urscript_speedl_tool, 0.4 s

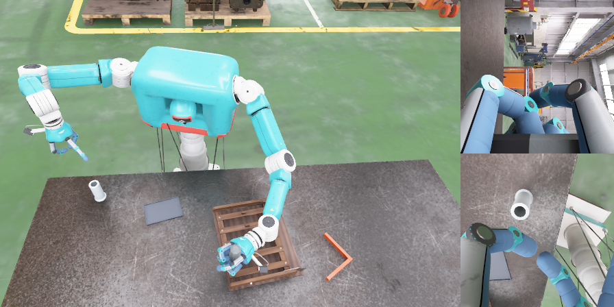R -547 836 716, 0 100 -1, 53 0 85, 6, tips 0 -10 111, 96 0 109, 0 9 111, -96 0 109. L 4 908 323, -76 -1 -65, 47 -70 -54, 0, tips 0 -1 113, 5 0 76, 0 -10 75, -8 0 75. Base. Camera 1105, 3 76 65, 100 -4 0

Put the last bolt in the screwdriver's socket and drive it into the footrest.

speedl(in_tool([0.001, 0.000, 0.001, 0.00, 0.00, 0.00]), a=5) # right
rq_move(244) # right
set_thumb([0.000, 0.000, 0.000]) # right
set_index([0.000, 0.000, 0.000]) # right
set_middle([0.000, 0.000, 0.000]) # right
set_ring([0.000, 0.000, 0.000]) # right
speedl(in_tool([0.004, -0.008, -0.001, 0.00, 0.00, 0.00]), a=5) # left
rq_move(254) # left
set_thumb([0.000, 0.000, 0.000]) # left
set_index([0.000, 0.000, 0.000]) # left
set_middle([0.000, 0.000, 0.000]) # left
set_ring([0.000, 0.000, 0.000]) # left
set_base([0.000, 0.000, 0.000])
